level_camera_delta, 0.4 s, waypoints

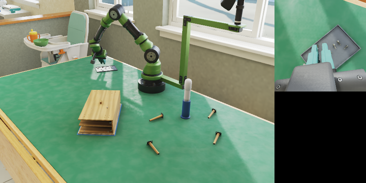R -244 660 1913, 15 77 62, 97 0 -23, 11. Camera 717, 0 42 91, 100 0 0

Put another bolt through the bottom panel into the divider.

R493515520501500501500
